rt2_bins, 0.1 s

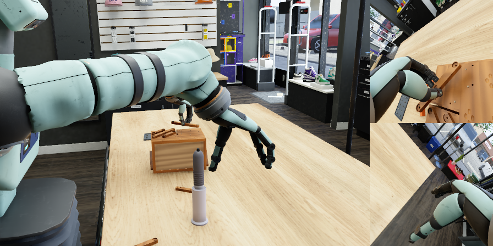R 544 -329 296, 0 0 -100, 100 0 0, 81, tips 13 -10 103, 18 89 104, 3 89 105. L 575 417 172, 0 0 -100, -76 -66 0, 10, tips 12 -26 105, 20 -50 105, 5 -48 106. Base. Camera 348 -906 543, 16 95 -27, 98 -18 -3

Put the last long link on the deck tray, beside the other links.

0 128 128 128 128 128 128 0 128 128 128 128 128 128 128 128 128 131 123 125 128 130 126 255 128 128 128 128 128 128 128 128 128 128 128 128
